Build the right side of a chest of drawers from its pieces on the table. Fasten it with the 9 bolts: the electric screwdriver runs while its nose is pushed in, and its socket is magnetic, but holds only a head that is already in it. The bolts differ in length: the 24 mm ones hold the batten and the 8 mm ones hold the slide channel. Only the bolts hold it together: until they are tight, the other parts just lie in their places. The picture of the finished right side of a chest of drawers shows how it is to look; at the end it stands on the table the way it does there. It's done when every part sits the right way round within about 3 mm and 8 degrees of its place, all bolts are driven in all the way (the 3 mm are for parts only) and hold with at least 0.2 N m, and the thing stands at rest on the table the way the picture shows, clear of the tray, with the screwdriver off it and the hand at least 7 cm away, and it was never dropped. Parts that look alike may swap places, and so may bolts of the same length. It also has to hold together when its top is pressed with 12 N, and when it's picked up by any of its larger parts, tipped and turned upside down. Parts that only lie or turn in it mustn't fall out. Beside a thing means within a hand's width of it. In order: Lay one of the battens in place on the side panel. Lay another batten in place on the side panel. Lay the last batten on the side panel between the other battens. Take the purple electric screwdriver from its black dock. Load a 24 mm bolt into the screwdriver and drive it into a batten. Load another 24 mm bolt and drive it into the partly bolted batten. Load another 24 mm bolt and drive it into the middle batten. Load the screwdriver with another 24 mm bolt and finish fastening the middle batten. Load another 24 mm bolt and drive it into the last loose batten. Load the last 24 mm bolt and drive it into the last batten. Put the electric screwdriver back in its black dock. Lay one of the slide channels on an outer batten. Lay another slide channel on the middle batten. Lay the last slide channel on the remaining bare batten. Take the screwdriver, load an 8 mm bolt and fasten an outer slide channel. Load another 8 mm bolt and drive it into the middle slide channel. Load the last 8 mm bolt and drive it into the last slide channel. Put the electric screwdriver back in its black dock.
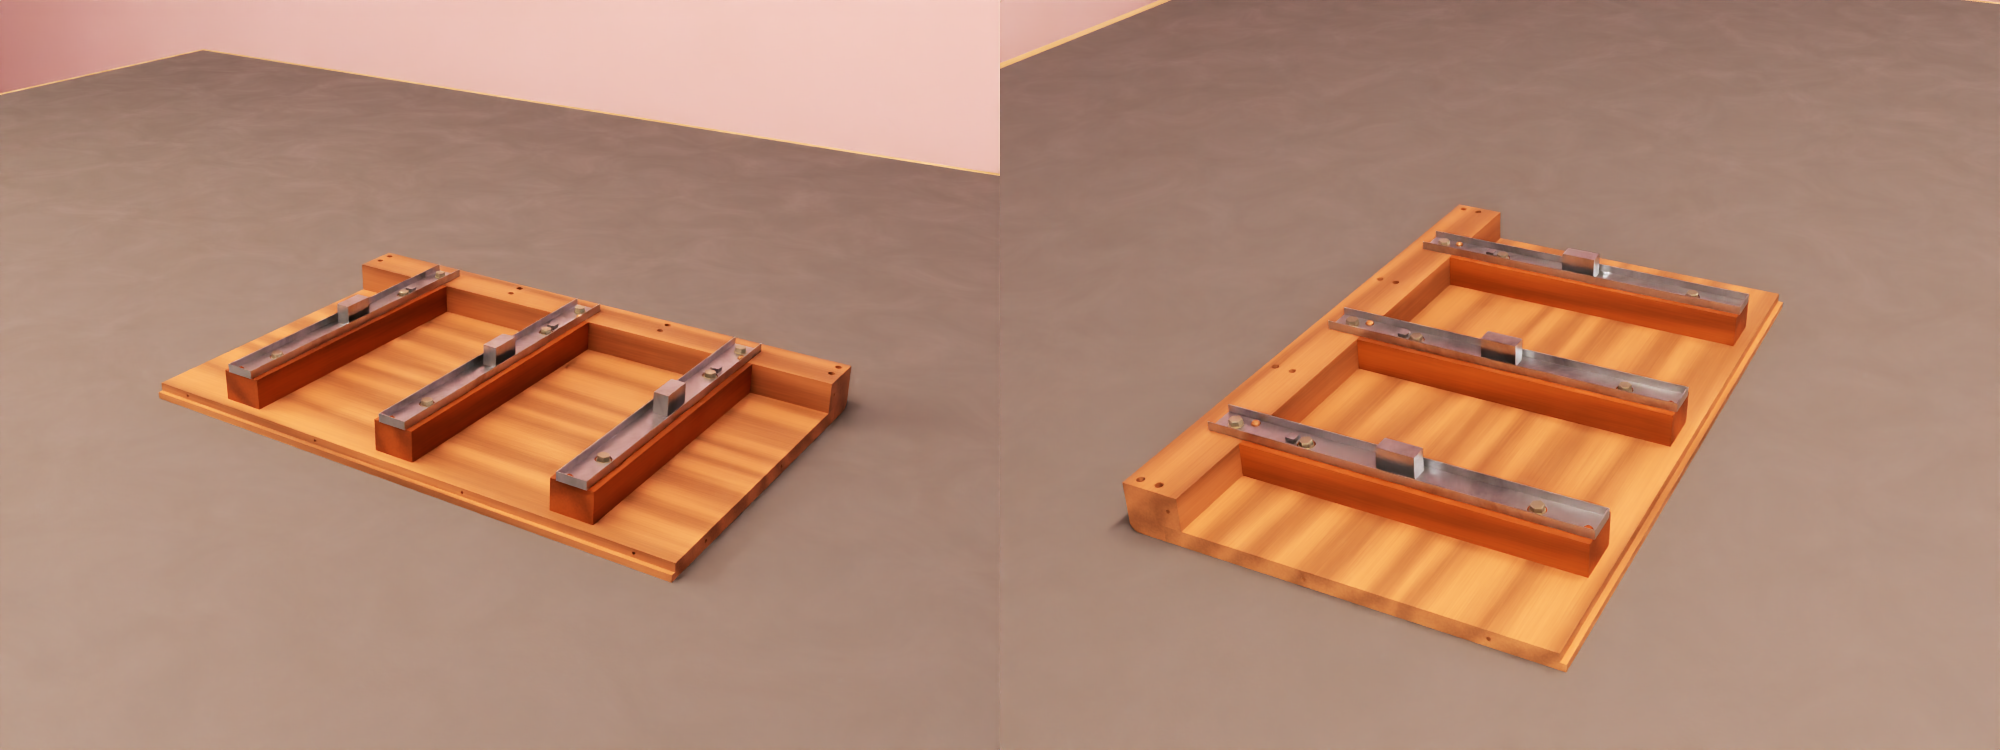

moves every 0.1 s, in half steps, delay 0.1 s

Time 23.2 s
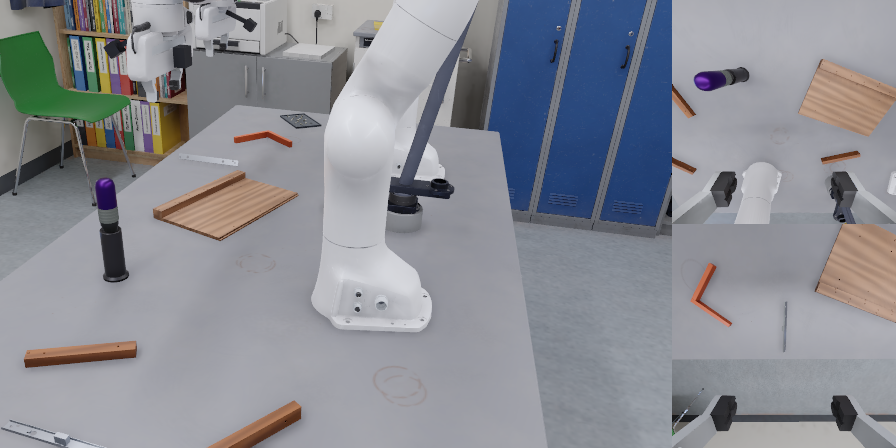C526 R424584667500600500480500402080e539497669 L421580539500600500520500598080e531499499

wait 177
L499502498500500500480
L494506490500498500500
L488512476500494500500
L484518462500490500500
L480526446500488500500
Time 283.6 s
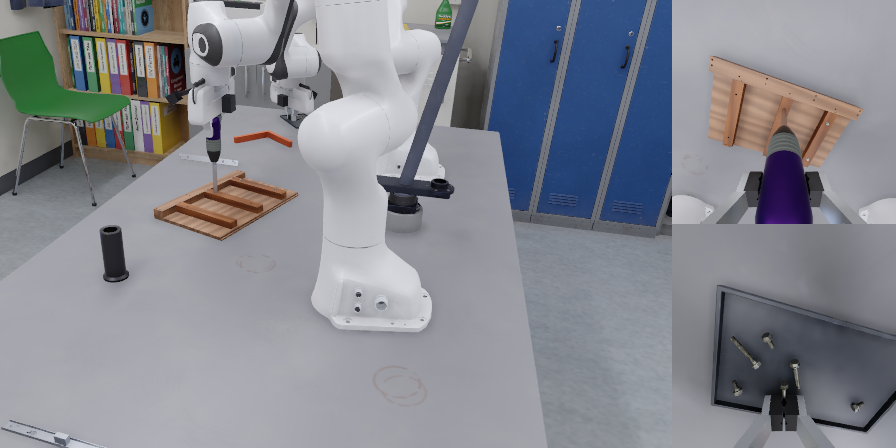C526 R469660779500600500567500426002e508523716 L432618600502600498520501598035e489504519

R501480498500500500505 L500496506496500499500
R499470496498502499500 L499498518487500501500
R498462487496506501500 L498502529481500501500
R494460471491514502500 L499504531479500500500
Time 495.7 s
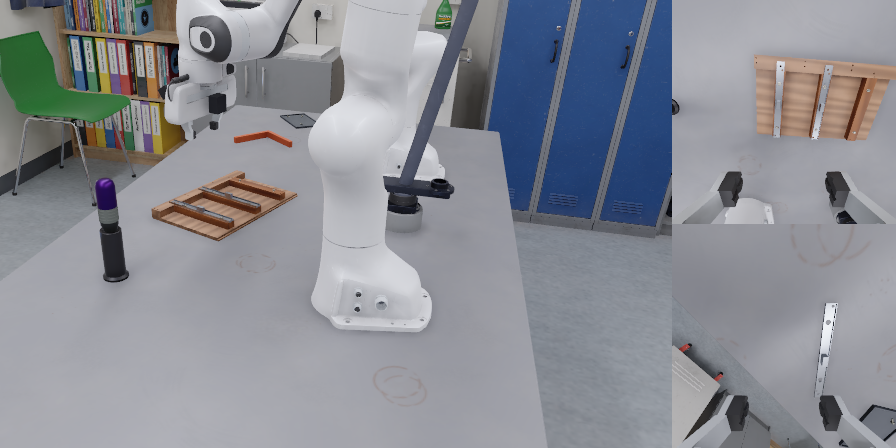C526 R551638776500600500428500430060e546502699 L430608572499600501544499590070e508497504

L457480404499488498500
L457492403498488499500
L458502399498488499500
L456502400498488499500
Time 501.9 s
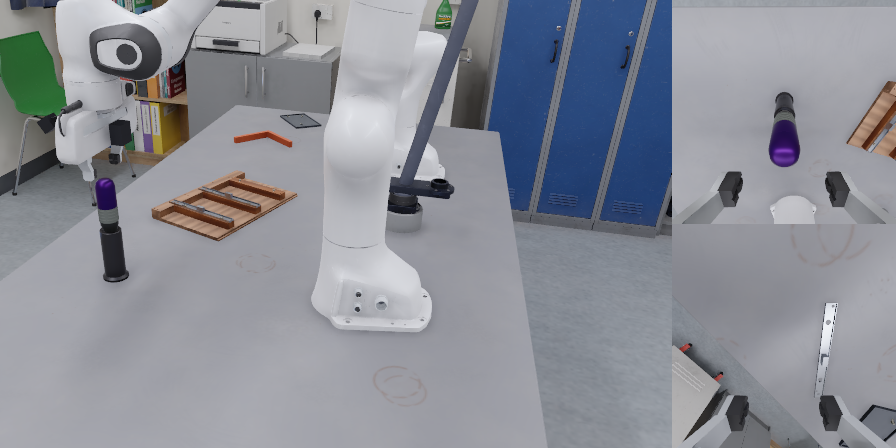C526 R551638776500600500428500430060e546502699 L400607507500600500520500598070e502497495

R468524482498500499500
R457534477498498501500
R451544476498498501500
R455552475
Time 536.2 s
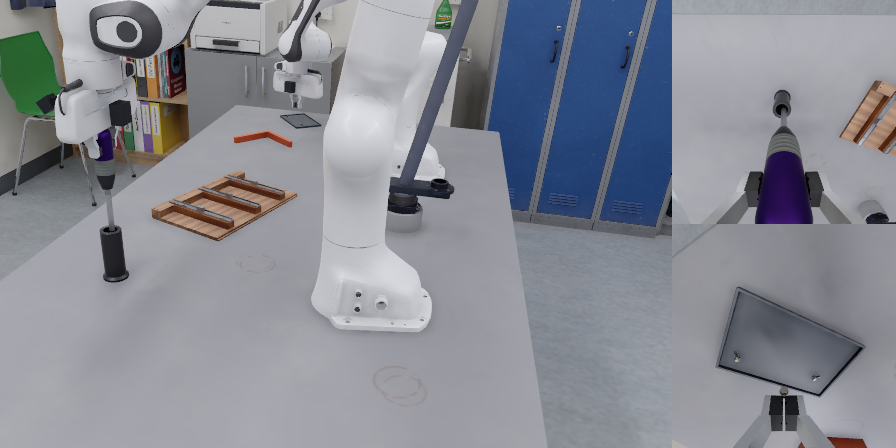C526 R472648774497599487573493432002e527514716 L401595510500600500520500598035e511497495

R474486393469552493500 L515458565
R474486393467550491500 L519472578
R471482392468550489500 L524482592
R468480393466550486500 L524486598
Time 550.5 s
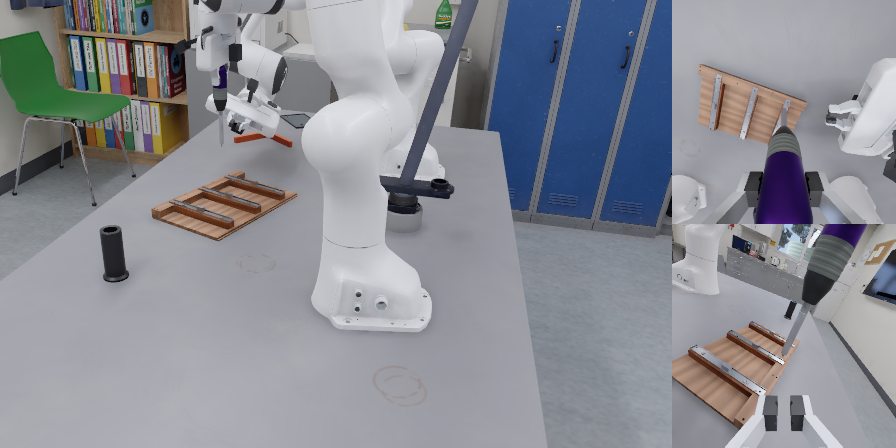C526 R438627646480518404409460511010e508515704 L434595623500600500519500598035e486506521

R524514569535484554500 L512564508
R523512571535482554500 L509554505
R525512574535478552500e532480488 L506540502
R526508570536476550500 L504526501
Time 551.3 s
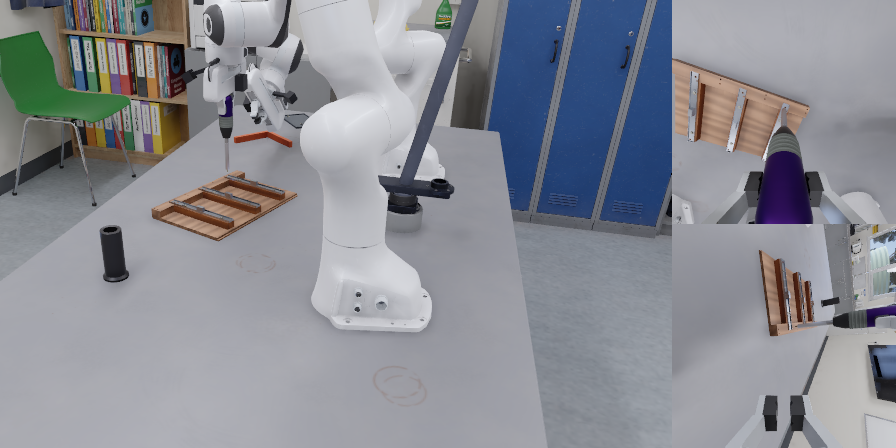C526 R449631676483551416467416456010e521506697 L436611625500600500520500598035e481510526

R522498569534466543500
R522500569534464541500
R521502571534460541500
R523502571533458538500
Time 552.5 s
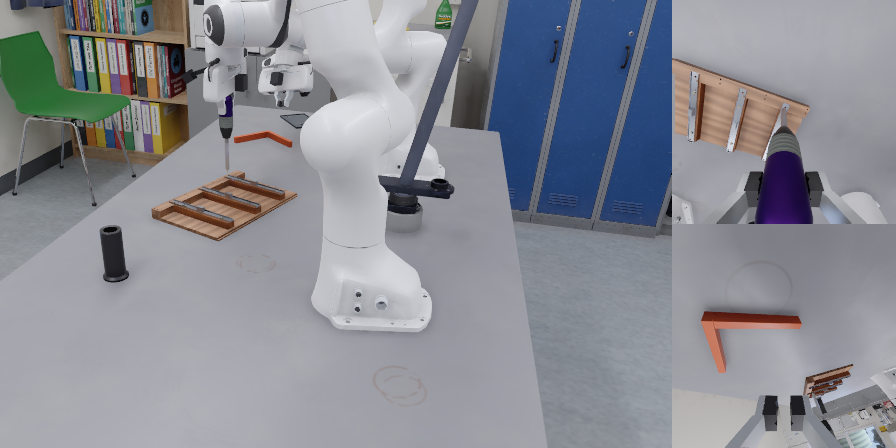C526 R465632721491588453581479446010e530501691 L436611625500600500520500598035e481510526

R525512572530446519500
R523516573529444516500
R523516573529444515500
R523522573528444512500
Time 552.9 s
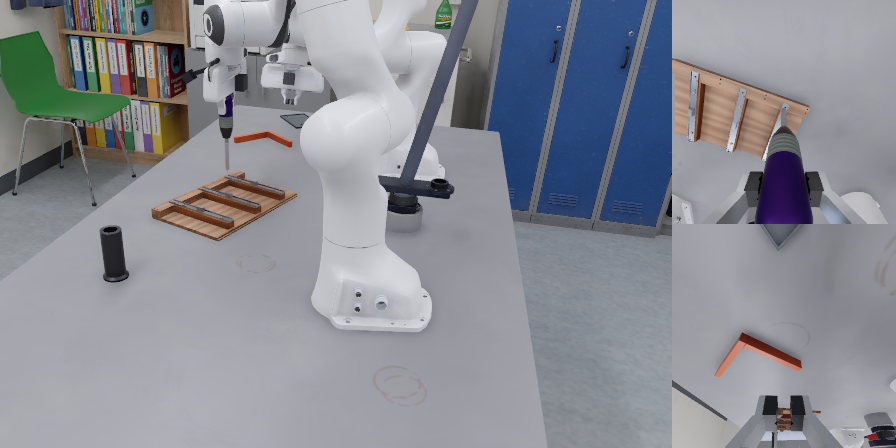C526 R470635737494595469598501482010e531502693 L436611625500600500520500598035e481510526

R523526571528442510500e506512539
R525532572527442506500
R525534574526442505500
R521540566522448502500
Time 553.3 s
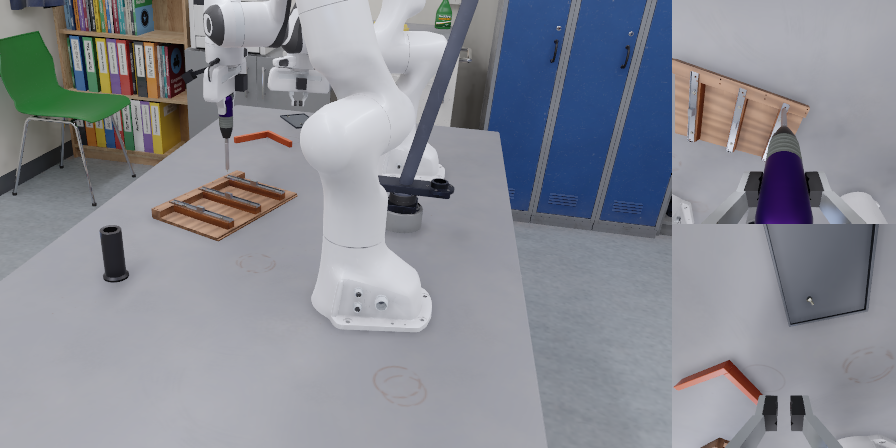C526 R476641754498599488594506532010e532505704 L436611625500600500520500598035e481510526

R518544555518456501500
R512544539515466500500
R511540528513476499500
R504530516508486500500
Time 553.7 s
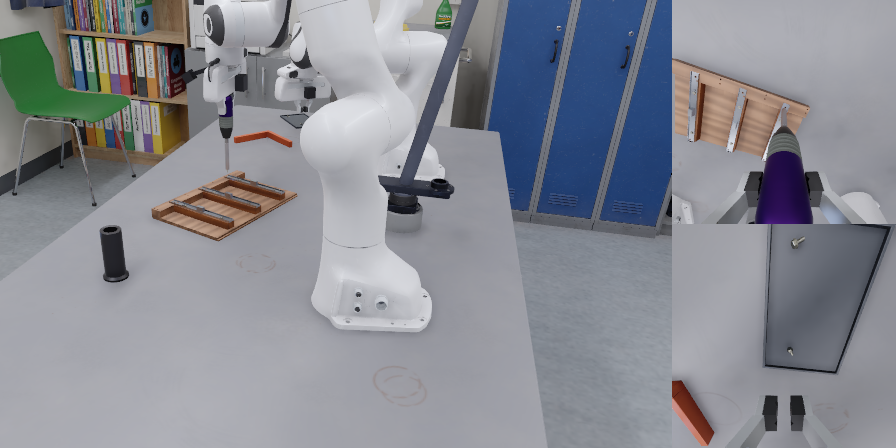C526 R479649763500600497583502555010e531510711 L436611625500600500520500598035e481510526

R500522506
R498512501
hold
hold
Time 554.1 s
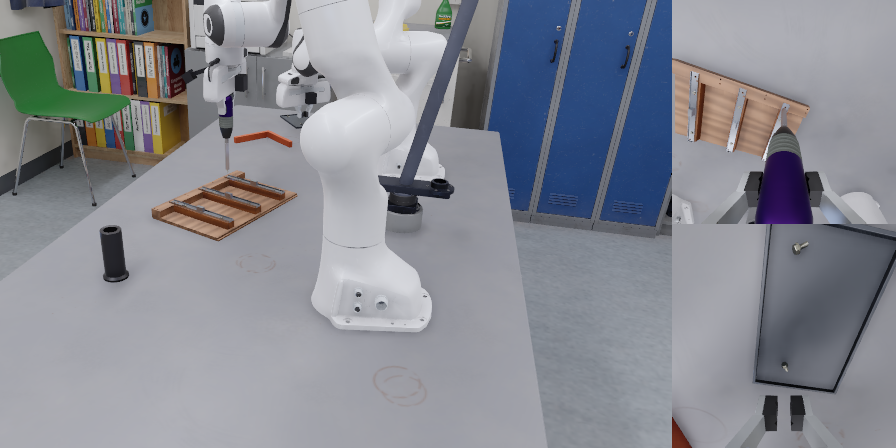C526 R480653764500600500581500559010e529513715 L436611625500600500520500598035e481510526

hold
hold
hold
hold
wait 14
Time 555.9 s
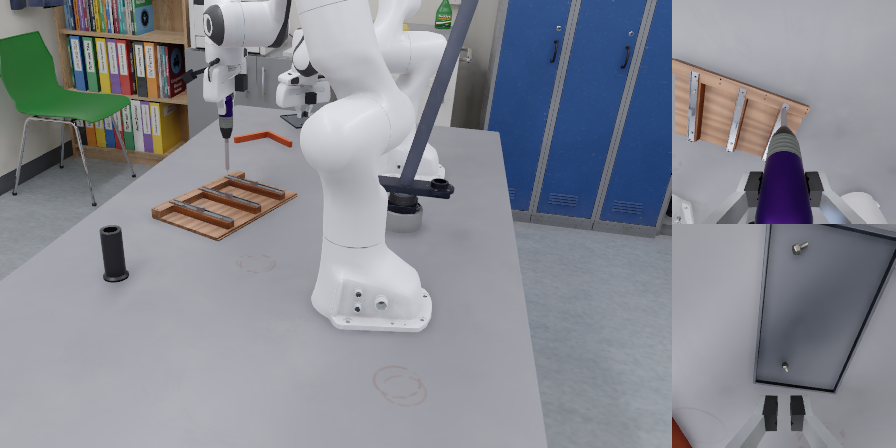C526 R480653764500600500581500559010e529513715 L436611625500600500520500598035e481510526

hold
hold
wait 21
R500502500500498500500 L501498502
R500506500500496500500 L503498503
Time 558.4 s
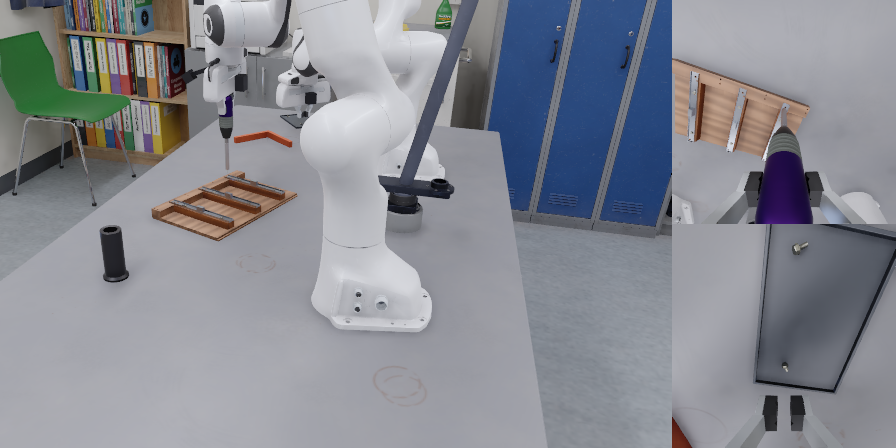C526 R480653764500600500581500559010e529513715 L436611625500600500520500598035e481510526

R499512502500494500500 L505500505
R499518502500494500500 L503502503
R499522502500494500500 L501504502
R501522502 L498508499
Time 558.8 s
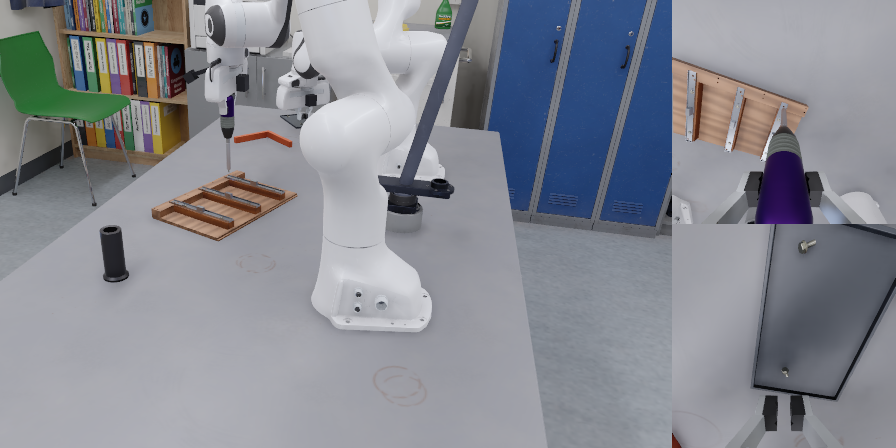C526 R480655765500600500579500562010e529514717 L437611626500600500520500598035e481510526

R502520501500498500500 L500510500
R500516500 L500510500
R498512499 L500508500
R500508500 L498508499
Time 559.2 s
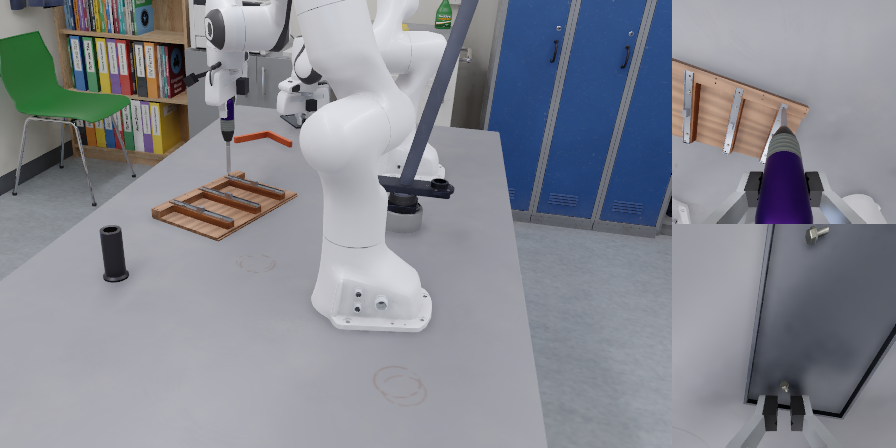C526 R480660765500600500577500563010e527517720 L437614626500600500520500598035e480511527

R500504500 L500506500
L500506500
L502504501
hold
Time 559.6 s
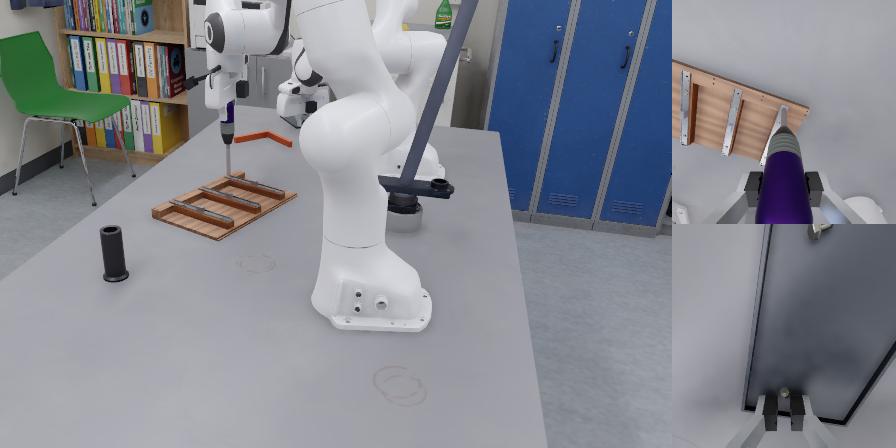C526 R480661765500600500577500563010e527518721 L437616626500600500520500598035e479511528

hold
hold
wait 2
L500496500
L501496498
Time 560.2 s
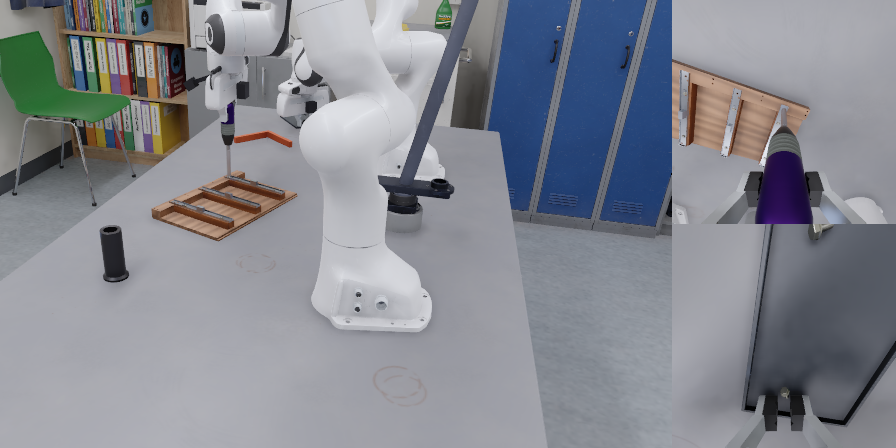C526 R480661765500600500577500563010e527518721 L437616626500600500520500598035e479511528

hold
L500500500
hold
hold
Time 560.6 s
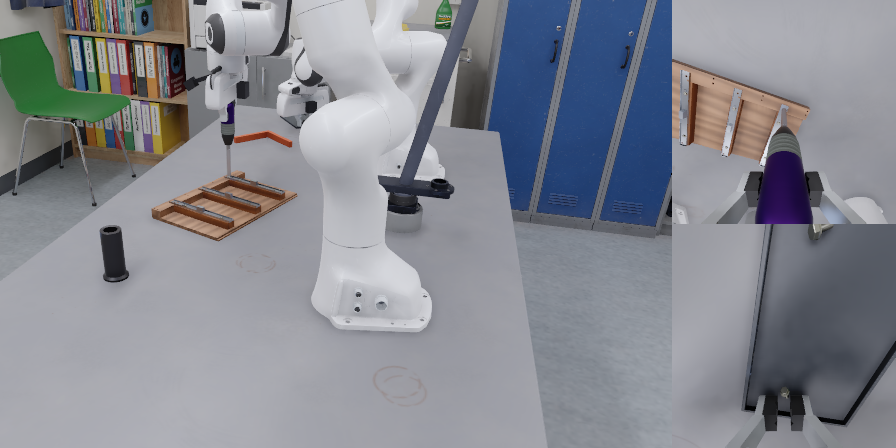C526 R480661765500600500577500563010e527518721 L437616626500600500520500598035e480511528

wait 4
L501502498
L502508499
L502512499
L503514497
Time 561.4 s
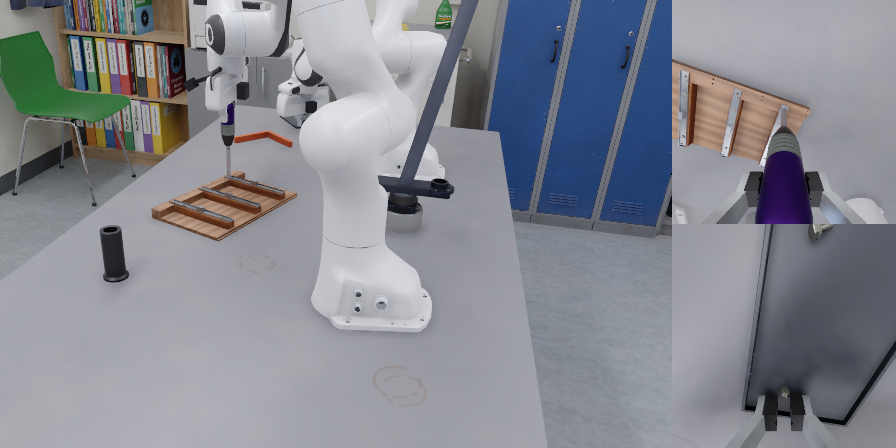C526 R480661765500600500577500563010e527518721 L437616625500600500520500598035e479511528

hold
hold
L503508497
L503510497
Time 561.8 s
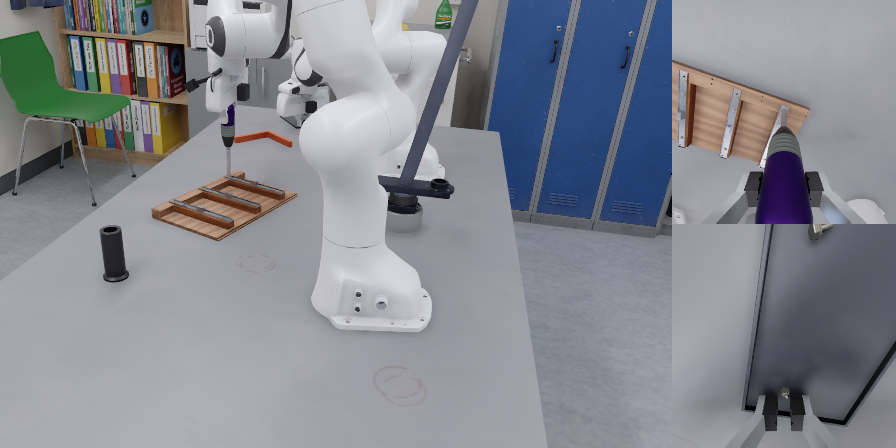C526 R480661765500600500577500563010e527518721 L437617625500600500520500598035e479511528

L503512497
hold
L503512497
hold
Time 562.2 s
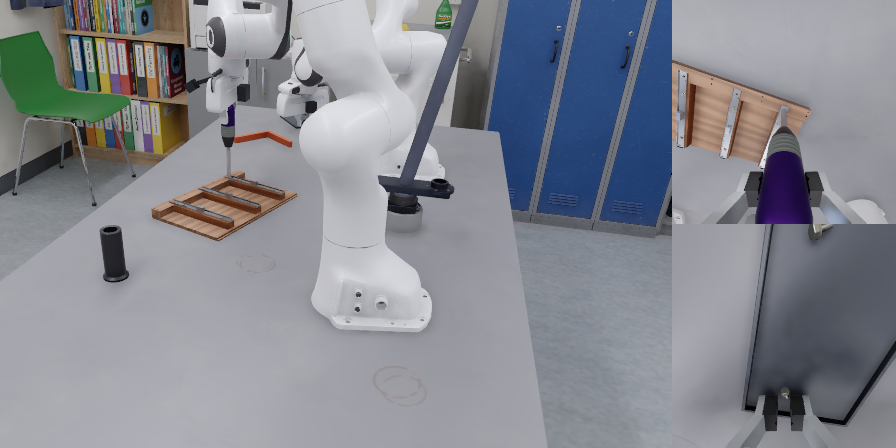C526 R480661765500600500577500563010e527518721 L437617625499600501520499598035e480511528

L501512496
hold
hold
L503512497
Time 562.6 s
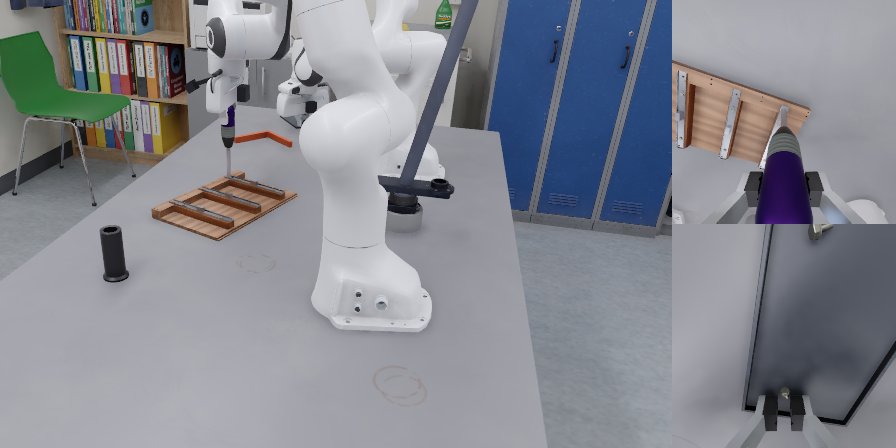C526 R480661765500600500577500563010e527518721 L437617625500600501520499598035e479511528

hold
hold
hold
hold
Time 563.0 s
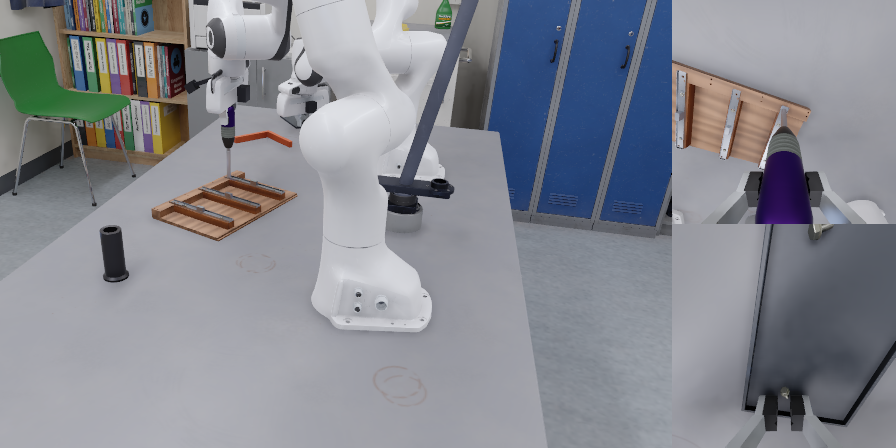C526 R480661765500600500577500563010e527518721 L437617625499600501520499598035e479511528

hold
L503512497
hold
hold
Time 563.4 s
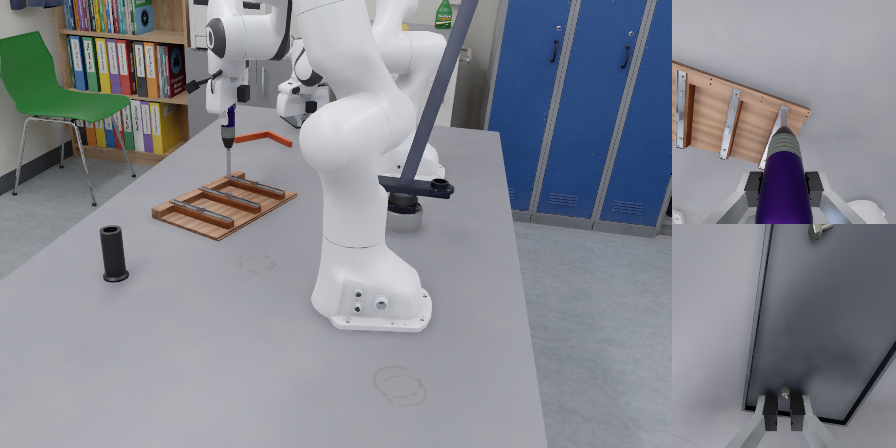C526 R480661765500600500577500563010e527518721 L437618625499600501520499598035e479511528

L503512497
hold
hold
hold
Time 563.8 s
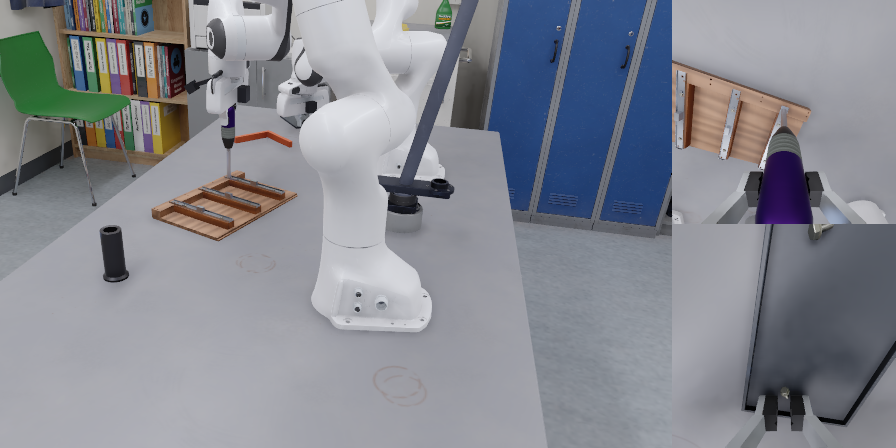C526 R480661765500600500577500563010e527518721 L437618625499600501520499598035e479511528

L503512497
hold
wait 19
R500500500500500500496
hold
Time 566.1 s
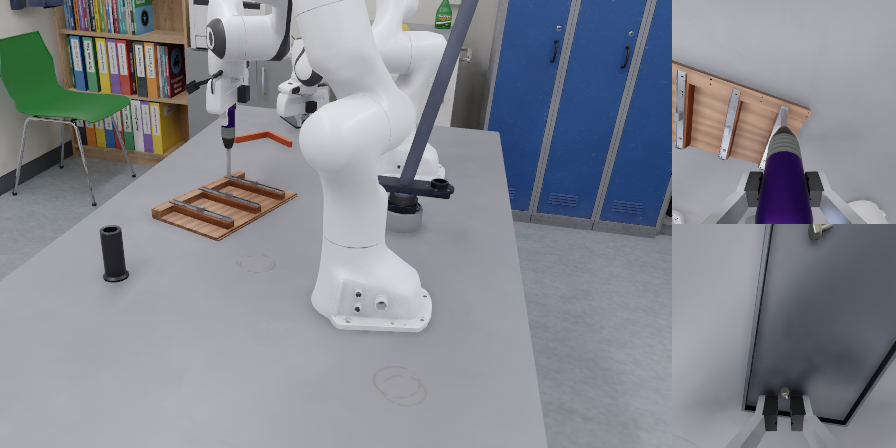C526 R480661765500600500577500563010e527518721 L437618625499600501520499598035e479511528

R500500500500500500496
R500500500500500500497
hold
hold
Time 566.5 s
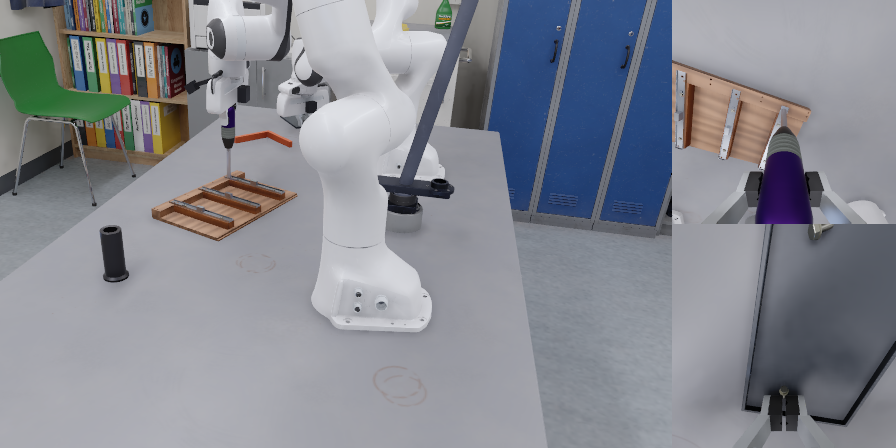C526 R480661765500600500577500563002e527518721 L437618625499600501520499598035e479511528

L503510497
R500494500 L502504499
R500486500 L499498502
R498474499 L491496508494500492500
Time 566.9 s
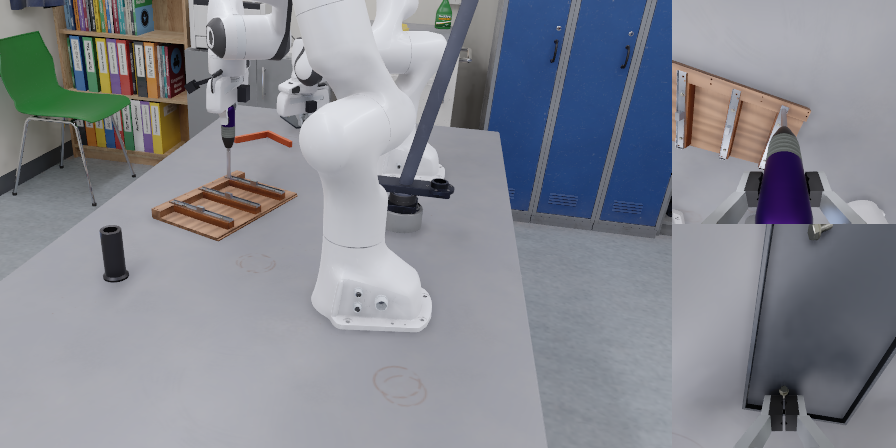C526 R480660765500600500577500563002e527517721 L437617625499600500520500598035e479511528

R497466497498504499500 L480500511490500483500
R492462491496512501500 L473502515489500480500
R486462484492522500500 L470504517489500480500
R480466476487532501500 L472504517488500482500
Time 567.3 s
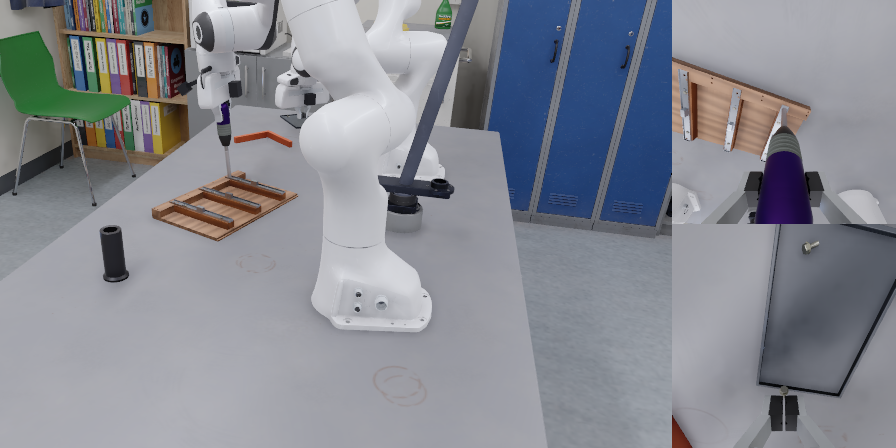C526 R478653763499600498581502558002e529513716 L433617628512599493520505598035e474516531

R474472466484540499500 L470506517490500483500
R468480458480550498500 L472506517490500483500
R458486449478554496500 L474504518490500483500
R454488443477556493500 L484496512
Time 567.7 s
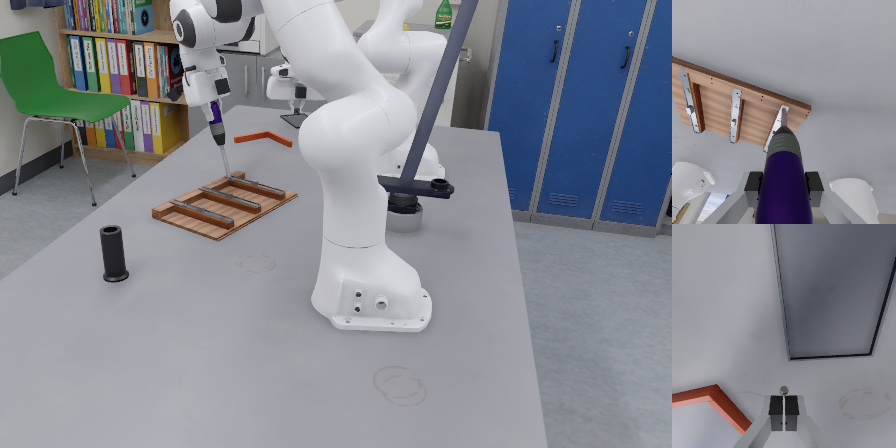C526 R473647756497599486596507528002e530510711 L428618631526595484521511597035e466527538

R451488440475558493500 L495484505
R453486439476558491500 L500476500
R455486437474556488500 L502472499
R456484435475554485500 L501462496502498501500
